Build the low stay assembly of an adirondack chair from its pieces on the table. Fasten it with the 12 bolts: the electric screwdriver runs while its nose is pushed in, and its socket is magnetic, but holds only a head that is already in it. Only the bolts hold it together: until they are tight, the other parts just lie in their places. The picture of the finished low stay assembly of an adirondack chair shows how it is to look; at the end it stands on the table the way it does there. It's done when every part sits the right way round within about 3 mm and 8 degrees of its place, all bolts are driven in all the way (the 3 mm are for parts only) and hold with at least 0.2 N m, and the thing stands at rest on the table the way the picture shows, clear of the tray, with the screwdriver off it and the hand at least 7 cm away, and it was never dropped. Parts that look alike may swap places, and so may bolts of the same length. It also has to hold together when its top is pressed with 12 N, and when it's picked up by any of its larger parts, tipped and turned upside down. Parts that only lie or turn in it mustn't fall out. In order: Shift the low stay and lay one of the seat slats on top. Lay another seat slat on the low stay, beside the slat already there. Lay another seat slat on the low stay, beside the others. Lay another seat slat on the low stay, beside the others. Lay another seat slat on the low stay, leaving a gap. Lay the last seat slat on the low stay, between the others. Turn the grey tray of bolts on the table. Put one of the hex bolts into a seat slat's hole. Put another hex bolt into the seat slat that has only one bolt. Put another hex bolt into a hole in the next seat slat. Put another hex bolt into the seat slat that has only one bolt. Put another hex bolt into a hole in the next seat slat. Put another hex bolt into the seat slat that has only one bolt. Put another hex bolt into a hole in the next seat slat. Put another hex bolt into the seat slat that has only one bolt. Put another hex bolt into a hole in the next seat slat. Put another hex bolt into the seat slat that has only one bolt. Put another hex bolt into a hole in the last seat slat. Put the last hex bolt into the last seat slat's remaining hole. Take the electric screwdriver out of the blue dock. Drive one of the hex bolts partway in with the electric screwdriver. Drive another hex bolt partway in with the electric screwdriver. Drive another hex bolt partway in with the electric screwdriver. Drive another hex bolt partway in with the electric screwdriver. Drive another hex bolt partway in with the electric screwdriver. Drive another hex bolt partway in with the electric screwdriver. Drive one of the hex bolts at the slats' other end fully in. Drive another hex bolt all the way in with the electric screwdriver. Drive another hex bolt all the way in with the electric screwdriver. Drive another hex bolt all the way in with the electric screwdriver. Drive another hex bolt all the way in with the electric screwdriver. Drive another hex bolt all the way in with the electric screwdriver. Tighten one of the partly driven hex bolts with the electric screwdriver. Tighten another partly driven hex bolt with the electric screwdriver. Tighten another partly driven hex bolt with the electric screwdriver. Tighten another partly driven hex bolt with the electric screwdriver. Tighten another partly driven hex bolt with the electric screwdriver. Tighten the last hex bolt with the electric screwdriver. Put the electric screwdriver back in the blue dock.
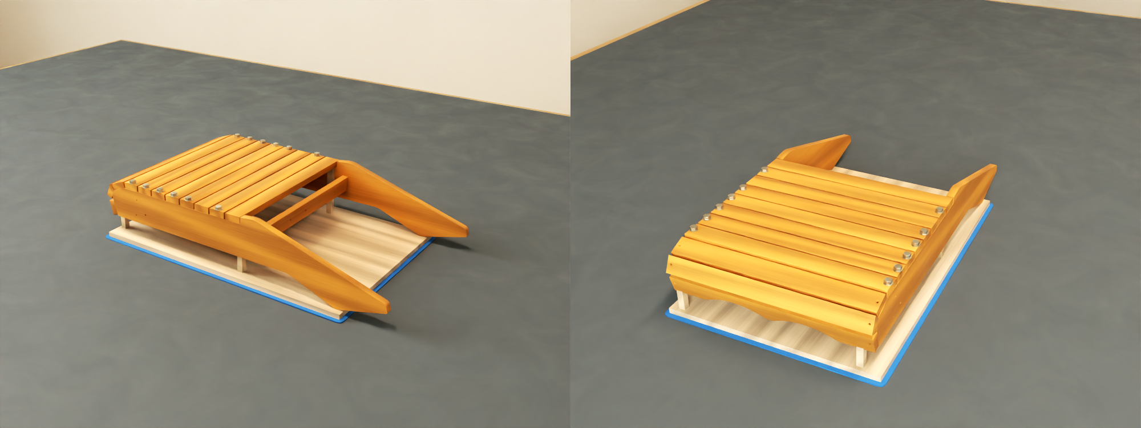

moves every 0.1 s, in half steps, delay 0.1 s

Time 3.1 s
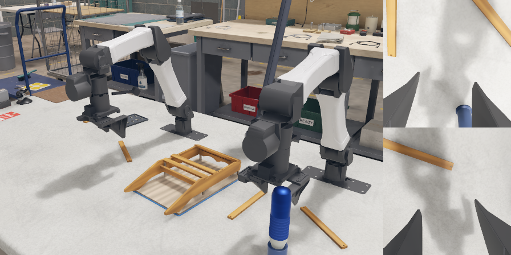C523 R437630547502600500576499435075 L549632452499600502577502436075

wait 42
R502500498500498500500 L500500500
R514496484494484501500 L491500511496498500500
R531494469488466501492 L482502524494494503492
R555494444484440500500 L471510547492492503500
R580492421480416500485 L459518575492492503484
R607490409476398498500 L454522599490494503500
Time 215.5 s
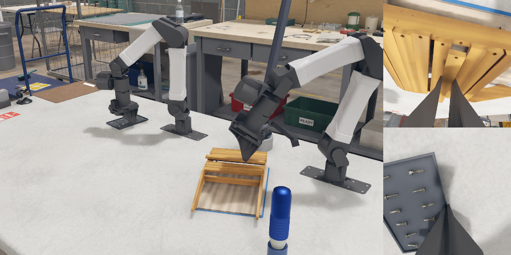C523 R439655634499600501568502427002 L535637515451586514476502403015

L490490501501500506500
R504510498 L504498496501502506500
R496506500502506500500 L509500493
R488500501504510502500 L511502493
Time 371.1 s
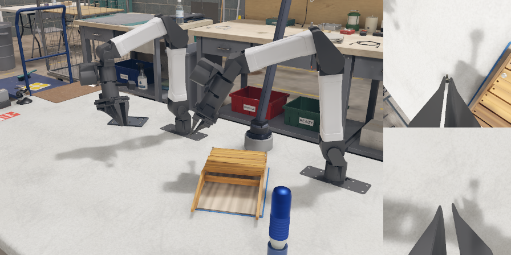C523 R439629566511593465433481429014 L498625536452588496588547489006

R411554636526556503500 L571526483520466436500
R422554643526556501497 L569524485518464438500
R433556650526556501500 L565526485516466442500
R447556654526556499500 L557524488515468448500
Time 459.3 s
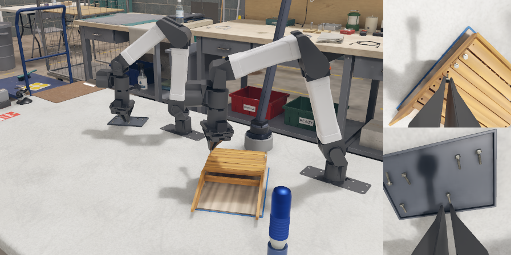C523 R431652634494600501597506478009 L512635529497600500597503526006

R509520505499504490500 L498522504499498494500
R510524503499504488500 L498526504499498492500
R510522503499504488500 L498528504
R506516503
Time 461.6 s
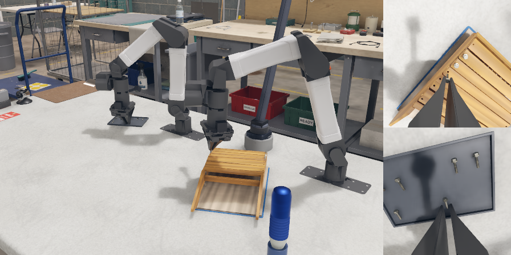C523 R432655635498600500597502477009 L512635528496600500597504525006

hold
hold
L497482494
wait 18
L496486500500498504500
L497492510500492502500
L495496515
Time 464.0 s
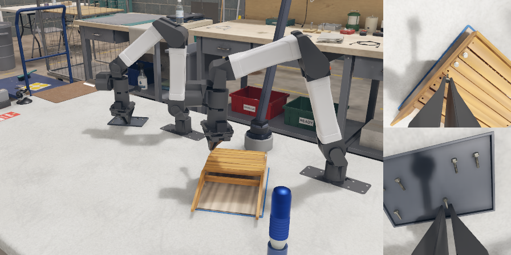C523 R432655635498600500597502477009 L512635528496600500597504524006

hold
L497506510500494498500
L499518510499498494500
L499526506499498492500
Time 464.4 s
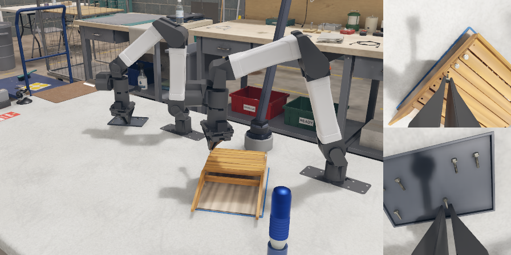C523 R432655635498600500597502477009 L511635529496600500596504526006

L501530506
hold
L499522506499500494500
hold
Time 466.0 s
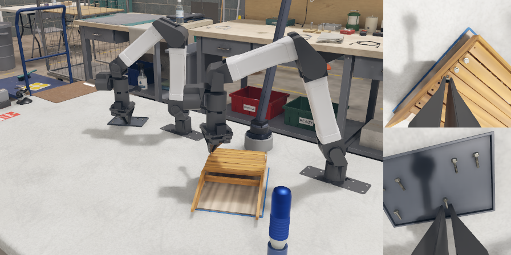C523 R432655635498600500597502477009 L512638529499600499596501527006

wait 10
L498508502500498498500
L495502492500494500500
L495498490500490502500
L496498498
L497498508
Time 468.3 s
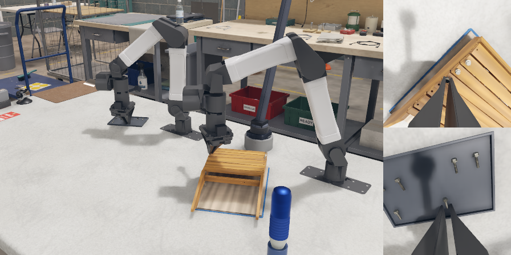C523 R432655635499600500597501477009 L511639529501600499595500530006

L508524479495504490500
L510524479
L512524479493504491500
L511524475493504489500
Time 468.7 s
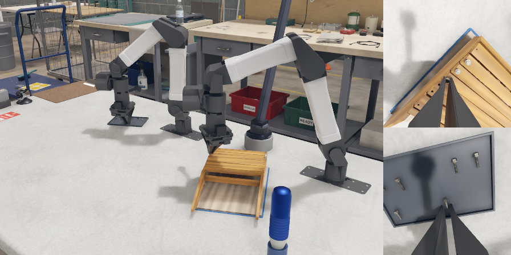C523 R432655635499600500597501477009 L511639528501600499596500529006

L513524473
L512524479
L508518495495500492500
L505516506497498494500
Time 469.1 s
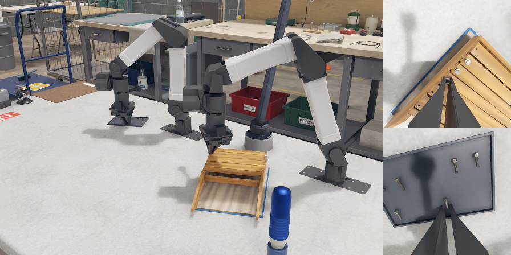C523 R432655635499600500597501477009 L512639528501600499596500528006

L503516508
hold
hold
L504516502497498494500
hold
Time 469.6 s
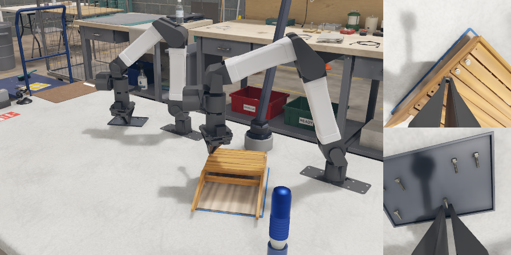C523 R432655635499600500597501477009 L511639529500600499596500528006

hold
hold
hold
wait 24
R504510504500504496491 L504516502497500494515
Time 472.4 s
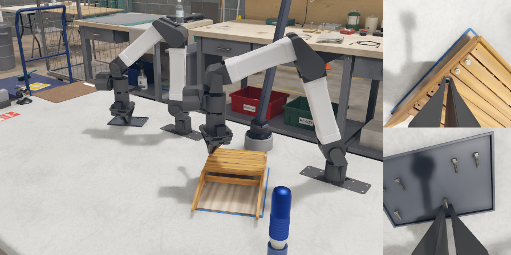C523 R432655635499600500597501477009 L511639529500600499596500528006

L502510502498500496510
L500502500500500500500
L498498500500500502500
hold
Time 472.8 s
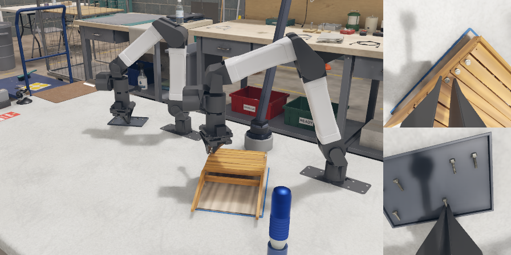C523 R433655635499600500597501477001 L511639529500600500596500528016

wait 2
R500494500500506500500
R500472496498508502500
R502454478494518503500 L498488500498500504500
R503440453490528503500 L498474500499500508500
R504432421484544504500 L498468500499500510500
R508432385478558502500 L498464500499500512500
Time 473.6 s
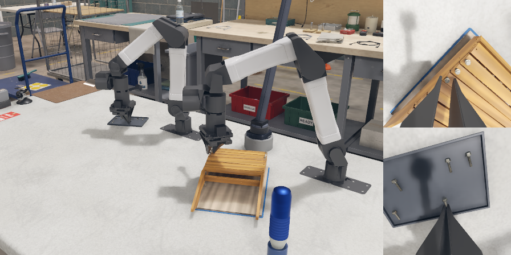C523 R433651633499600499596500472001 L511638529500600500596500528016

R517440353471570495500 L496458500499502512500
R527446332467578489500 L494454503497504512500
R536450325466580483500 L480450504496510519500
R547452326468580479500 L462444506491516531500
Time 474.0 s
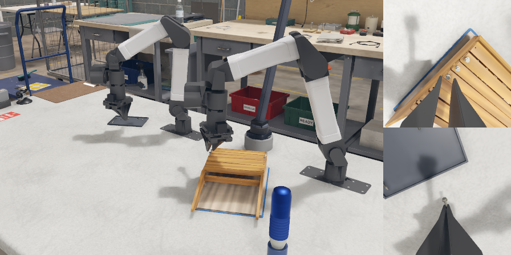C523 R433645617498600491589498454001 L511636529497600500596503528016

R555452332471580473500 L449442509488526543500
R562450337474578466500 L445448514485534552500
R568450342478576460500 L440452518482538558500
R575452344483574455500 L440458522478540563500
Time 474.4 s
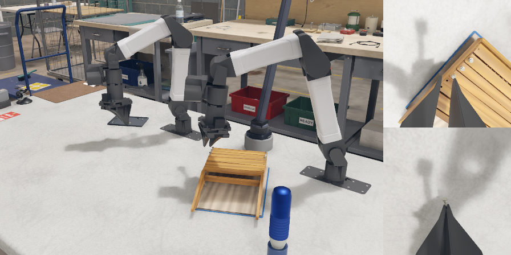C523 R438640595502598479572484432001 L508632530487599498597513522016

R585456347487572449500 L442464524476540561500
R593458350490570445500 L438458524476538565500
R600456355494570442500 L436450525477536567500
R604452361498570440500 L440440522477534569500
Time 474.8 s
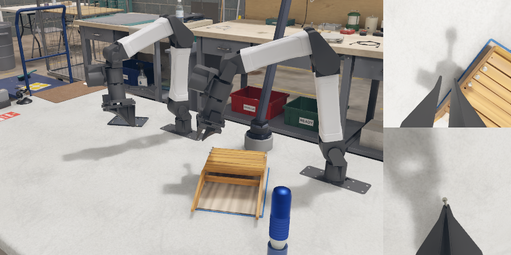C523 R450635572514594469545466417001 L501628534461592495592539502016

R609448366504568439500 L444436524475532569500
R613446370508566437500 L449434527475530569500
R620446375514564436500 L457436529475526569500
R623446381518560436500 L467440528477524567500
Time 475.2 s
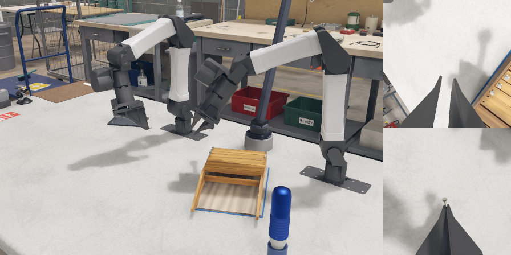C523 R463630557525590465519460410001 L496623537440580495580559487016

R616450396520554442500 L478448522478520559500
R604458411519544448500 L488454517481516550500
R578468434514532462500 L495466513
R550480455508518475500 L501478510490506523500
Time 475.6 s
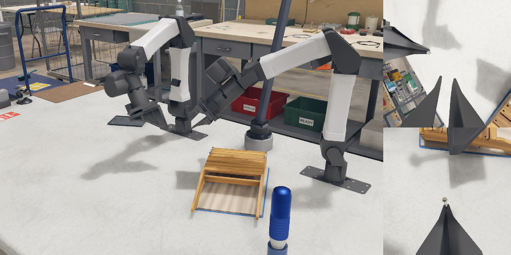C523 R480625544540585466492467406001 L494620541423564496563573474016

R525486469503508486500 L505488506
R512490479499504492500
hold
R502492484
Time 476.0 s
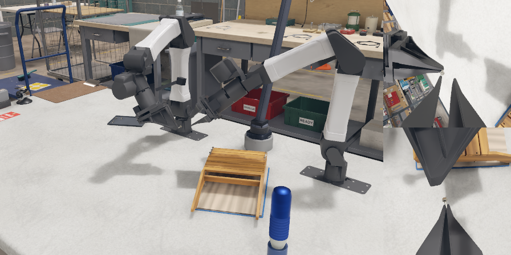C523 R486623541546583468483472405001 L494619542418558496556577470016

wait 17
L498490500
L478488498501502506500
L464488498501504506500
L455490497
L452492499
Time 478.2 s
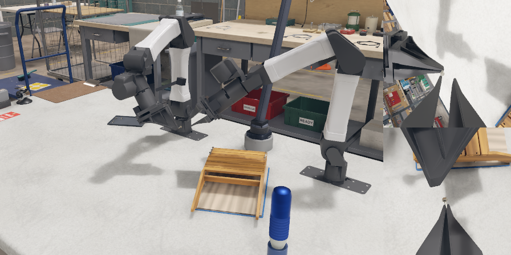C523 R486623541546583468483472405001 L494619542418558496556577470016

L455490497
L464488498
L468488499
L470488499
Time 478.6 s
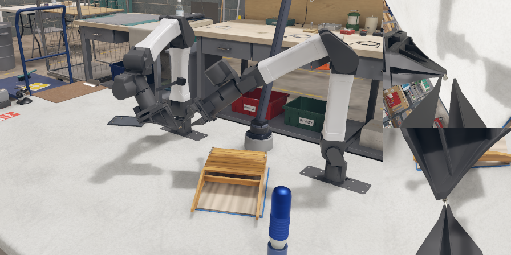C523 R486623541546583468483472405001 L490620541418558496556577470016

L472490499
L474490499
hold
hold
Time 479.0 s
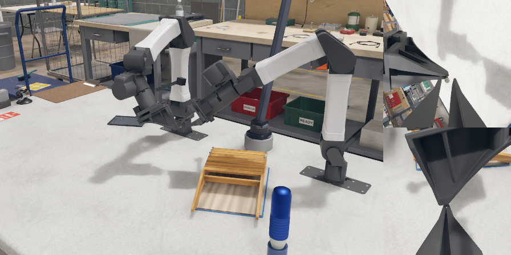C523 R486623541546583468483472405001 L488621541418558497556577470016

hold
hold
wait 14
L484486500501502506490
hold
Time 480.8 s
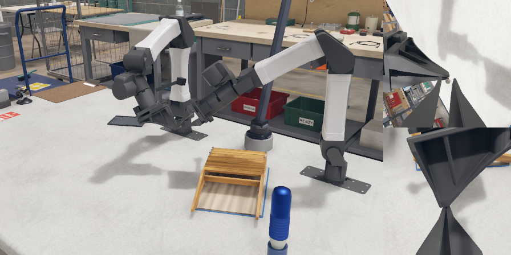C523 R486623541546583468483472405001 L488620541418557497556577470016

hold
hold
hold
L482486500503502506497
hold
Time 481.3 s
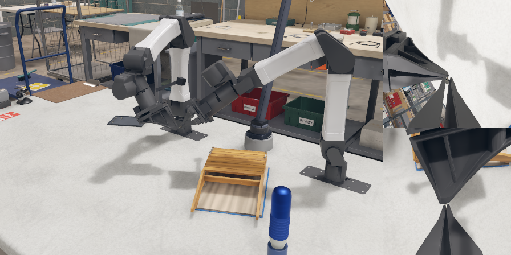C523 R486623541546583467483472405001 L488621541418558497556577469006

L482486500503502506505
hold
hold
hold
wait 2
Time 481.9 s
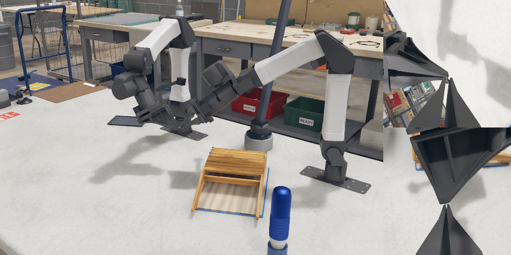C523 R486623541546583467483472406001 L488621540418558497556577469006

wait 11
R503492488496500498515
hold
hold
L484486502
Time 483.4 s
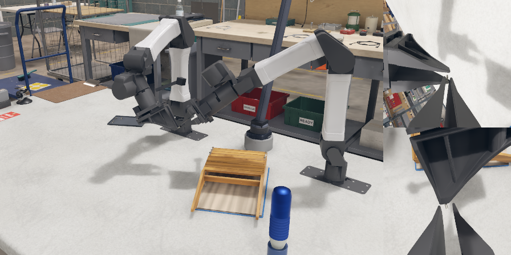C523 R486623540546583467483472406016 L488620540418557497555577469006

hold
R500486496498498496500
R495478507498496496500
R480474518498490502500
R463476530497484510503 L486488501
R434486539490474523500 L506496501496506498500
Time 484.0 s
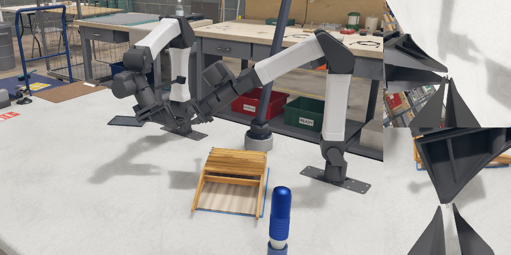C523 R485621541546583468484472405018 L488620540418557497555577469006

R411504549484464536495 L532506501487512491500
R399520553482458544500 L552502499472524485500
R399530553485456546500 L568494499458538480500
R404534548486454544500 L586490491443554476500
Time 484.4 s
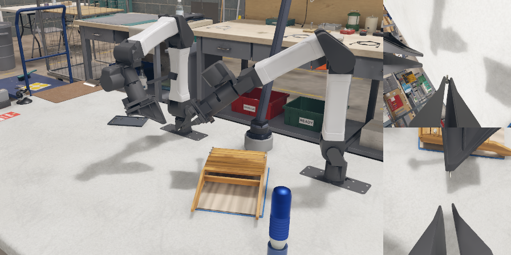C523 R473621547537586465500463407014 L491622540421561497557572461006

R406536546488456543500 L597490486433568471500
R395540555489454545500 L600490480426580467500
R380544567491450549503 L602494474424586466500
R366544582492446555500 L605500467424590464500
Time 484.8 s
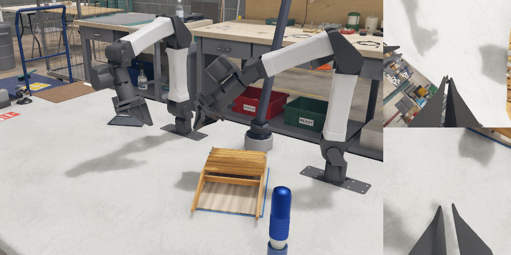C523 R463625553529590466519460410014 L500622538427568498551553432006

R359546597496442557495 L607502463428592463500
R365550612502438554500 L604502459432594465500
R376556627507436548500 L600498456436596466500
R383558635510434543500 L596496454440598468500
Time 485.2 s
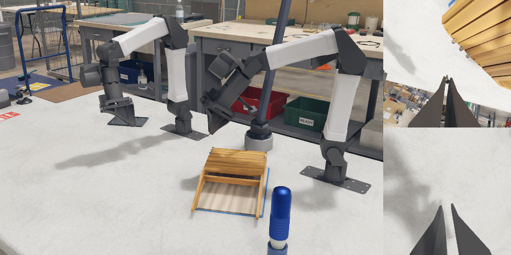C523 R444631568514594469547466418012 L514624532441581500523516404006

R390558640514432541500 L592494452442600468500
R396556645518432536500 L594502452448602465500
R405556648522432534503 L598512452452604463500
R411554650523430530500 L596514452456604462500
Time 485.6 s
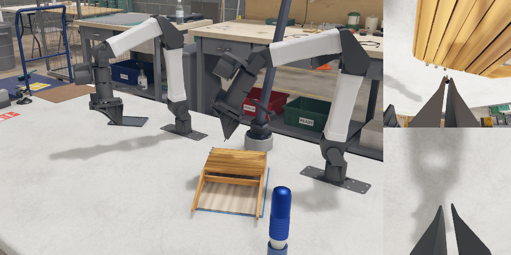C523 R430637587504597477569480430012 L526626526455589501482492402006

R415556651525430528500 L592514454460606462500
R423554655527430523495 L590518457464606461500
R430554658530430519494 L586520461468608461500
R440552659530430515500 L581520464474610460500
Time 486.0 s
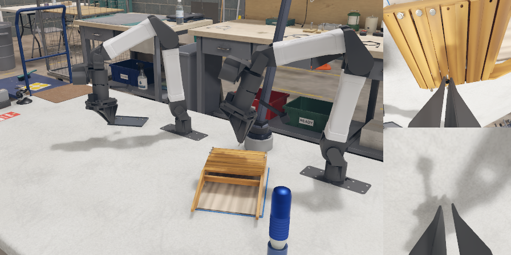C523 R421642604498599485584494446009 L534627522467594501445482418006

R448552656531432511500 L577518468478610462500
R460548643529440505500 L570516475484606465500
R474542623524450502500 L564516479489598467500
R485536594518462498500 L553518487493582473500
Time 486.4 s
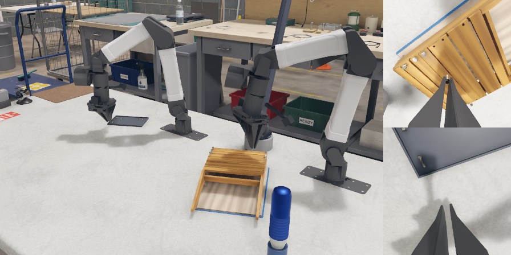C523 R415648625495600496594504467009 L543630517483598501413485453006

R495530565512476497500 L541518490496562480500
R502528542506486497500 L528520495
R507530527504494496500 L514518497502522496500
R510530521502498496500 L510514497502510500500
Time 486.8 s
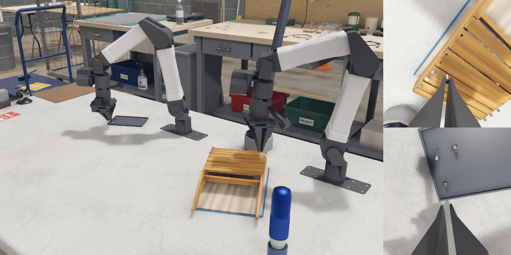C523 R414650634494600501597506477009 L548632516492600502402493479006

R512528517 L510514495
R511524513 L509512493504500504500
R509520511500500496500 L509512493
L509508493
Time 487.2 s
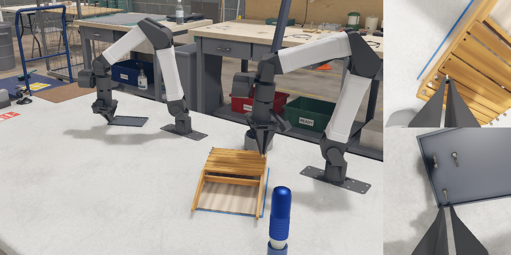C523 R415652635495600501597505477009 L549634515493600502402494481006

L508506495
L506506497502500502500
R505514506
hold
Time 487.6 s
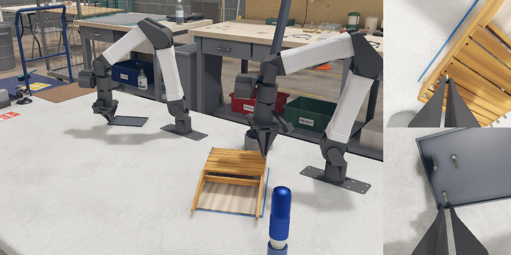C523 R415653636495600501597505477009 L550635514493600502402493481006

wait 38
R503512506 L502502502502502502500
R499504508502494500500 L499500506500506502500
R495498513502492502500 L499498510500506500500
R497496512500496502500 L501498506500496500500
R499498514500500500500 L502498500502488500500
R505510512500504496500 L504498496502486500500
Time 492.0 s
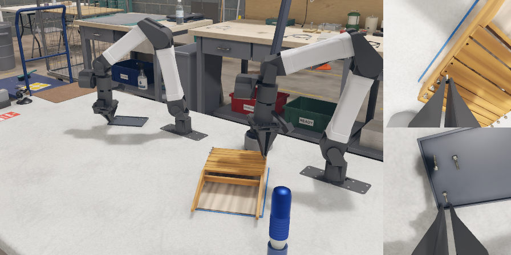C523 R415652636495600501598505479009 L550635515493600502402493482006

R509520509499504492500 L501500494
R509526507499502490500 L502508496500492496500
R511528507 L502516498499494490500
R509524507499502490500 L502520498499496488500
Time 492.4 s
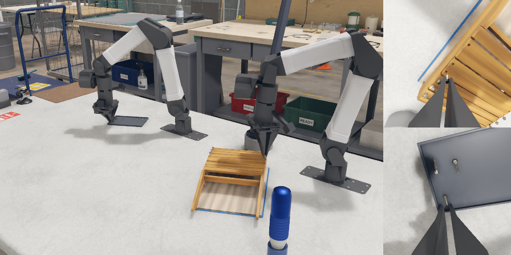C523 R415653637496600500597504478009 L550635514493600502403494478006

L502522498499496486500
R505514506 L502516498
L502512498
L502512498499496494500
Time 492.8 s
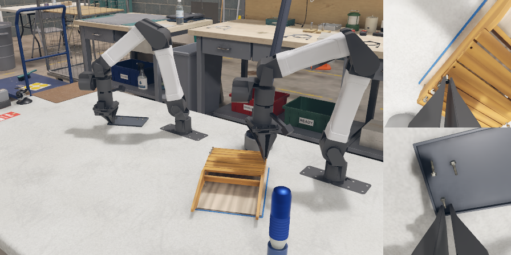C523 R416655637498600500597502478009 L551637514497600501403498477006

R505514506
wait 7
L498498500500498502500
L496484500501500510500
L496480500501500512500
hold
L496484504
L499492510501500506500
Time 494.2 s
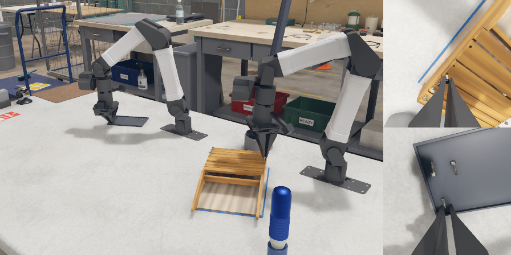C523 R416655637498600500597502478009 L550635514495600501403495477006

L499496510
L499496510500500502500
L499496506
hold
